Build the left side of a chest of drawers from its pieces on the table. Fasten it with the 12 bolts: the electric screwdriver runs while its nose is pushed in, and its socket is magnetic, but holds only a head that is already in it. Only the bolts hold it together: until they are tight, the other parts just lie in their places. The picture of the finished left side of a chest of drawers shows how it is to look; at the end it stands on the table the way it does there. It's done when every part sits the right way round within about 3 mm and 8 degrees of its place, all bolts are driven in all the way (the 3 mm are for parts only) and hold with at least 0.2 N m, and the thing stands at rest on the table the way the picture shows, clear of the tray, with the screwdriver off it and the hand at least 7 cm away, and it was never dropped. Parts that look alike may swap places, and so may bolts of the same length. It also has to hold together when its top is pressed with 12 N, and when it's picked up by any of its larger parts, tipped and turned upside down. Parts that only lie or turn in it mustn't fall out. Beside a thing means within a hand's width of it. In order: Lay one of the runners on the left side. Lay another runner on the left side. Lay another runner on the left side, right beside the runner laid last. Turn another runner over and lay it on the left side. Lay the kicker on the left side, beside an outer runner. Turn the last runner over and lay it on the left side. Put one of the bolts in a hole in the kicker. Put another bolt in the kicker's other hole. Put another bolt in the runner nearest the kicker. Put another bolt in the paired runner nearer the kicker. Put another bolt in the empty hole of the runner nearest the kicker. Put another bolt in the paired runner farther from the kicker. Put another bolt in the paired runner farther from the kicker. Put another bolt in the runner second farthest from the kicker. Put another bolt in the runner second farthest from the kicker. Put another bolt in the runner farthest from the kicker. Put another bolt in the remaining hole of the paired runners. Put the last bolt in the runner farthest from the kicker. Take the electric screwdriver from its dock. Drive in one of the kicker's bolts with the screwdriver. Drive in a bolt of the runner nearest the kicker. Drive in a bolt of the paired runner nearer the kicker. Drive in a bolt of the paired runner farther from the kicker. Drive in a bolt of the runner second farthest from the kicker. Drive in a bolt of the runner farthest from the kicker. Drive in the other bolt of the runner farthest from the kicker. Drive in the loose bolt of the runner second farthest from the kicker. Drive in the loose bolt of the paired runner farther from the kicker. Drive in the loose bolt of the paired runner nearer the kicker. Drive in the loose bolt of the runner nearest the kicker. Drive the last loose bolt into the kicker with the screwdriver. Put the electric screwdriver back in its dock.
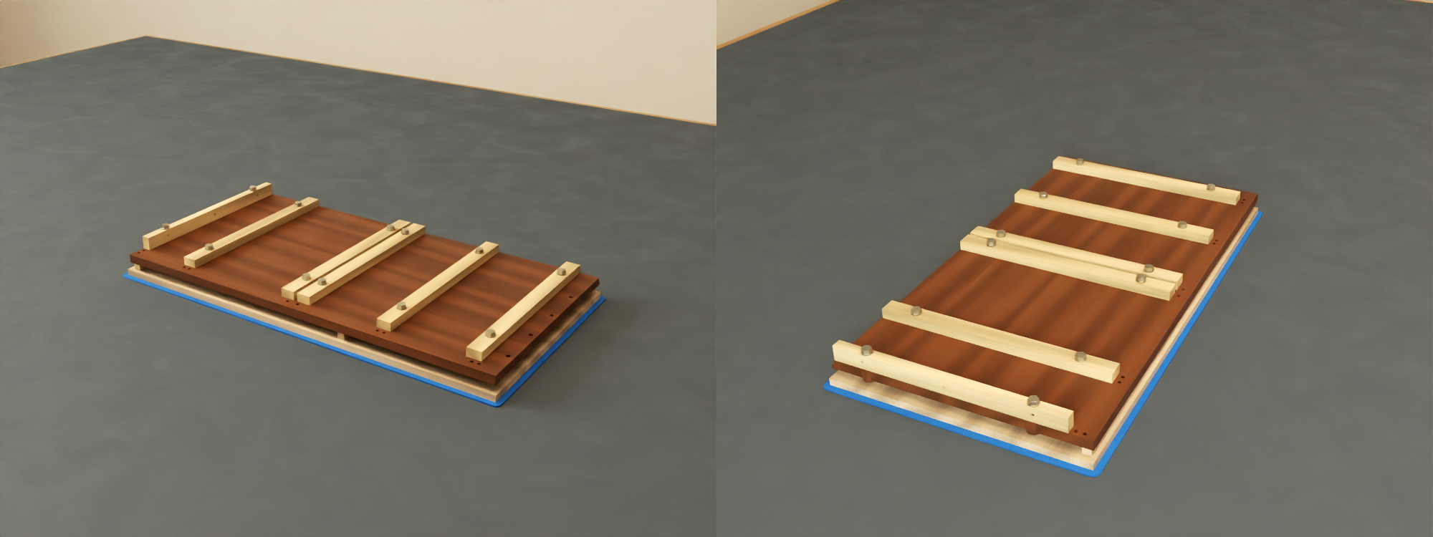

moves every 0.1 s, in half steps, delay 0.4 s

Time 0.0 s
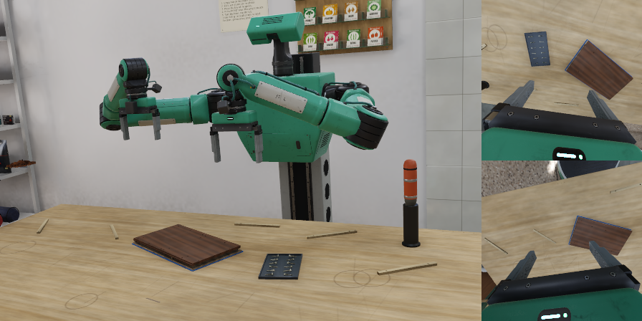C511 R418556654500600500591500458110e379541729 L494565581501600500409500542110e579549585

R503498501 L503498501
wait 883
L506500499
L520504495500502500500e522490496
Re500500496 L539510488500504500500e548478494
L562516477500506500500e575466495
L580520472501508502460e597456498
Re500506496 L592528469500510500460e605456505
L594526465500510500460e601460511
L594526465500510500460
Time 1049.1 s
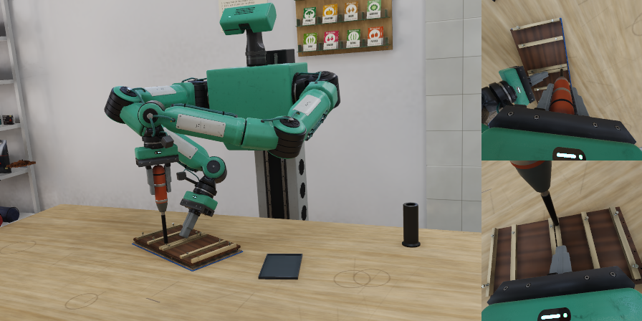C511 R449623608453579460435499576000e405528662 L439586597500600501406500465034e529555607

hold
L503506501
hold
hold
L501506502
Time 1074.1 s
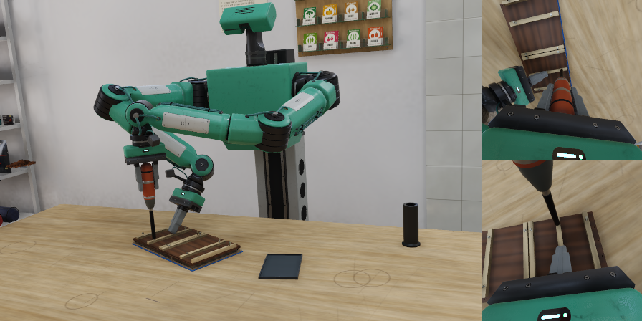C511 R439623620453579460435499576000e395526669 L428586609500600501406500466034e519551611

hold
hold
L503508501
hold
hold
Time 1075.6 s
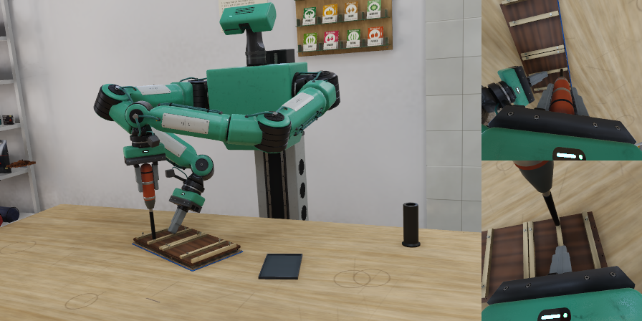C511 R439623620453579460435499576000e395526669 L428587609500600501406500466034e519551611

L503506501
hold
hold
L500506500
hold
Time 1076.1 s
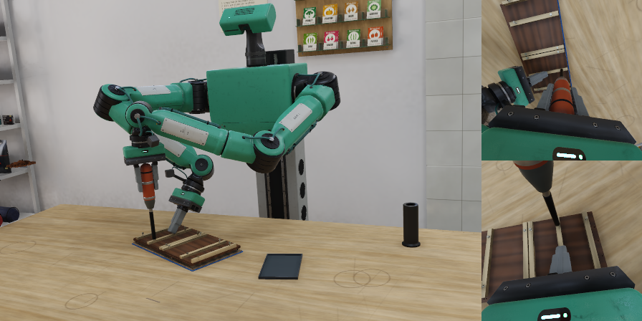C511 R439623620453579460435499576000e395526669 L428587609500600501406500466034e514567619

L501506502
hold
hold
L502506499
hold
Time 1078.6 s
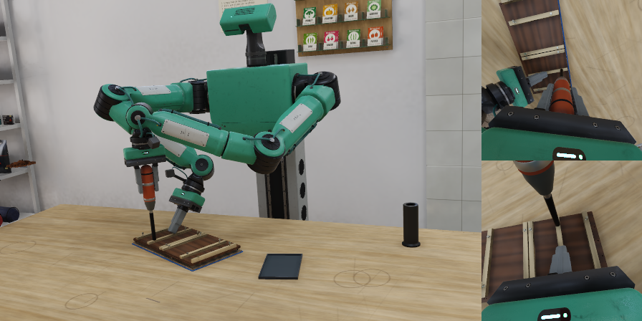C511 R439623620453579460435499576000e395526669 L428588609500600501406500466034e514567619

hold
hold
hold
hold
hold
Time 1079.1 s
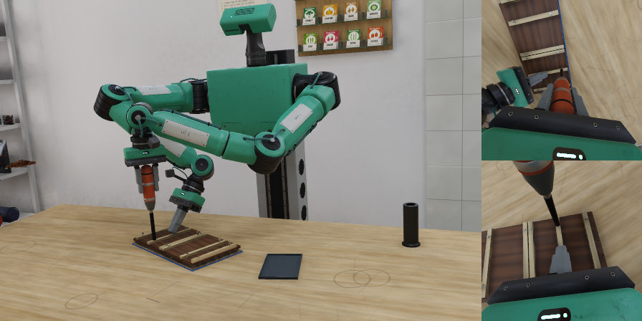C511 R439623620453579460435499576000e395526669 L428588609500600501406500466034e514567619

hold
hold
Le489528523
hold
hold
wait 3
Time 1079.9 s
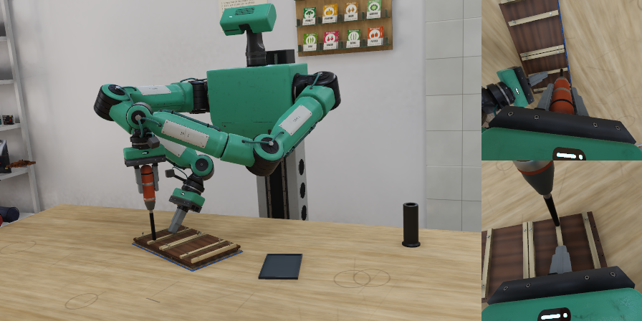C511 R439623620453579460435499576000e395526669 L428588609500600501406500466034e513569621

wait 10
R500496500 L503500501
R500484500 L503486501e504486489
R493476512 L496470506e501466484
R477478535 L488450517e489452487
R464488551 L475442532e477442493
R460500555e450512544 L460456546e468440502
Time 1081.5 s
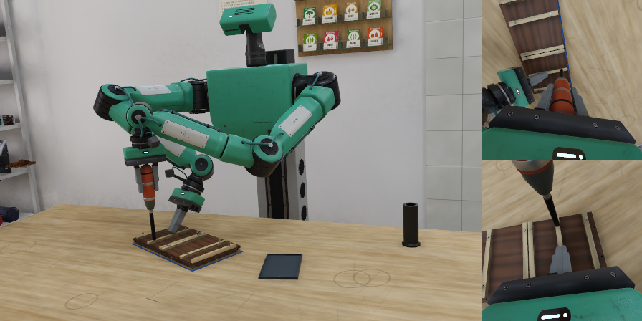C511 R439623620453579461435499576000e395525669 L428587609500600501406500466034e512570622

R465508543e452532543 L458474547499500498500e468444507
R478516524 L470488535e478456504
R493516508 L485494519e489472501
R500510500 L499494507
R503506501
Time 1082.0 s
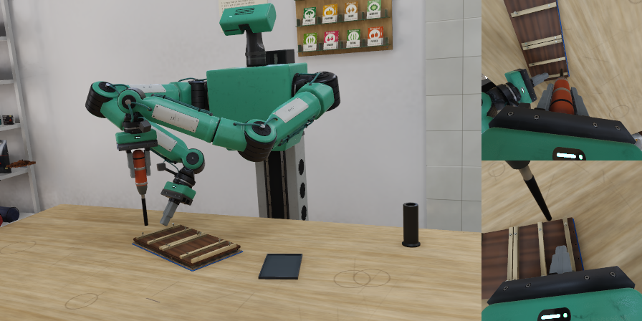C511 R432620629453579460435500576000e386523677 L422577615500600501406500466034e508558620

R501504502
hold
hold
hold
hold
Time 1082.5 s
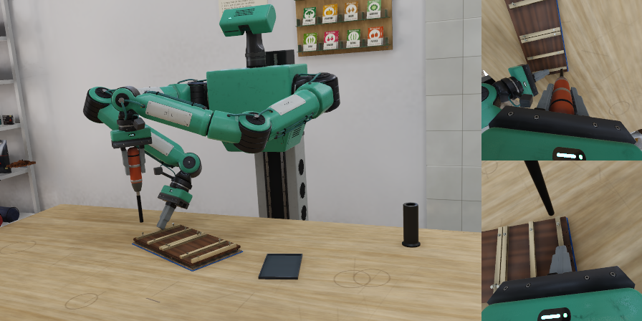C511 R429623632453579460435499576000e382527680 L418576620500600501406501466034e506551620

hold
hold
hold
hold
hold
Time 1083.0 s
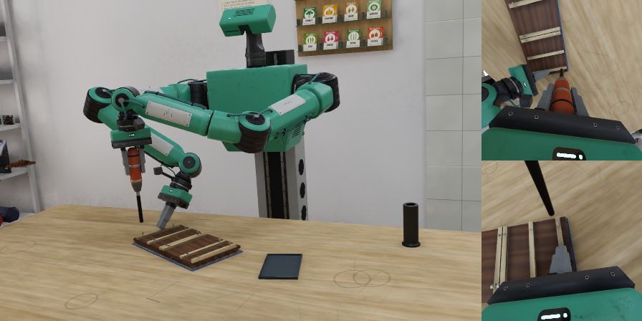C511 R428623632453579460435500576000e382527680 L417576620501600501406501466034e505551620

hold
hold
hold
hold
hold
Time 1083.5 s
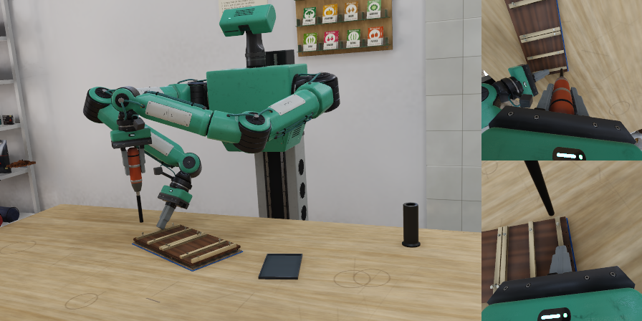C511 R428623632453579460435500576000e382527680 L417576620501600501406501466034e505551620

hold
hold
hold
hold
hold
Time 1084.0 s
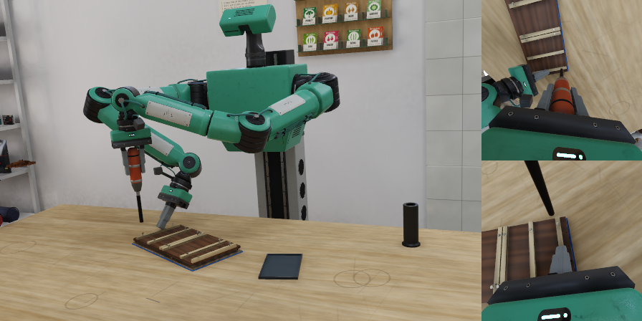C511 R428623632453579460435500576000e382527680 L417576620501600501406501466034e505551620

hold
hold
hold
hold
hold
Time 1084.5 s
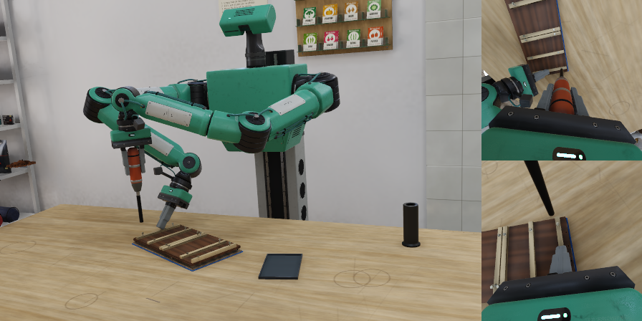C511 R428623632453579460435499576000e382527680 L417576620501600501406501466034e505551620

hold
hold
hold
hold
hold
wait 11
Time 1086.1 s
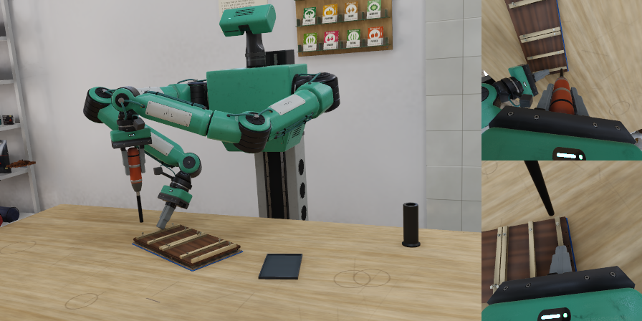C511 R428623632453579460435499576000e382527680 L417576620501600501406501466034e505551620

hold
hold
hold
hold
hold
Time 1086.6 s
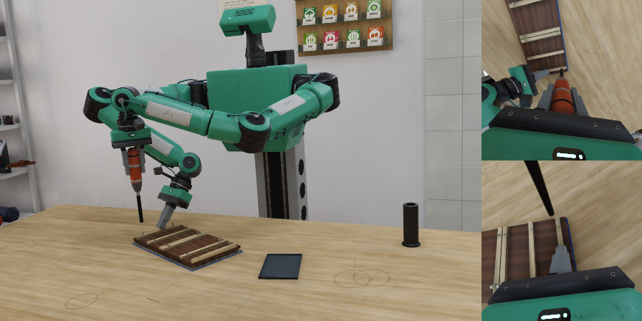C511 R428623632453579460435499576000e382527680 L417576620501600501406501466034e505551620

hold
hold
hold
hold
hold
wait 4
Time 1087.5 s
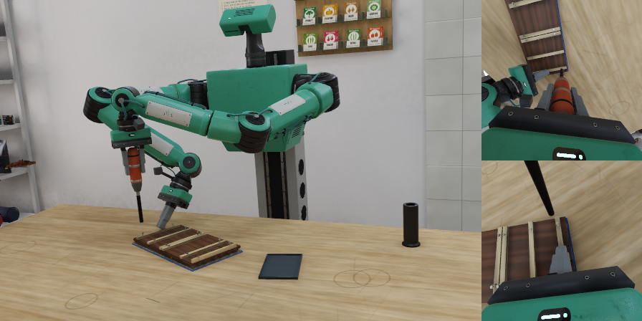C511 R428623632453579460435499576000e382527680 L417576620501600501406501466034e505551620

hold
hold
hold
hold
hold
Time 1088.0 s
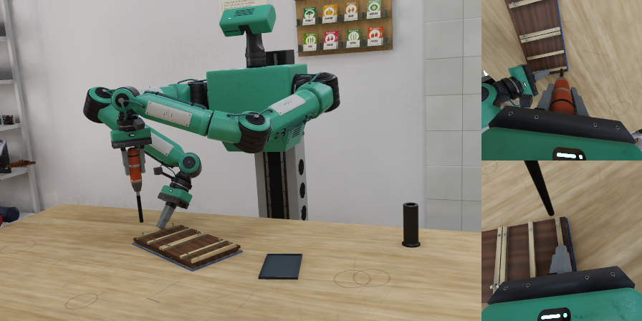C511 R428623632453579460435499576000e382527680 L417576620501600501406501466034e505551620

hold
hold
hold
hold
hold
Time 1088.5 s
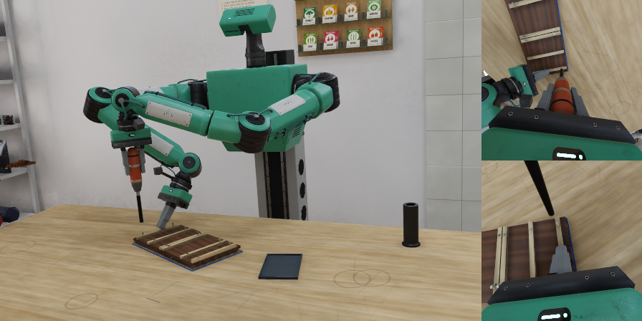C511 R428623632453579460435499576000e382527680 L417576620501600501406501466034e505551620

hold
hold
hold
hold
hold
hold
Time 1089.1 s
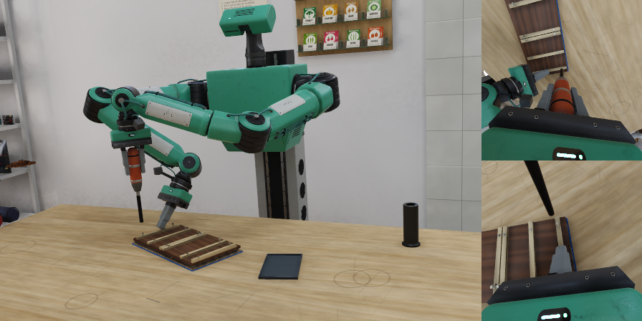C511 R428623632453579460435499576000e382527680 L417576620501600501406501466034e505551620

hold
hold
hold
hold
hold
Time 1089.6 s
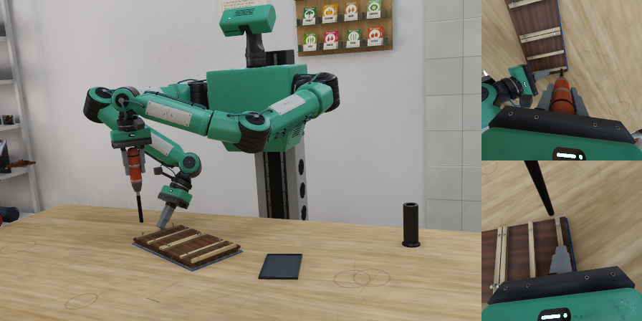C511 R428623632453579460435499576000e382527680 L417576620501600501406501466034e505551620

L503498501
L502508504e504496498
L501520506e506492495
L499526507e507490492
L501528506e507490492
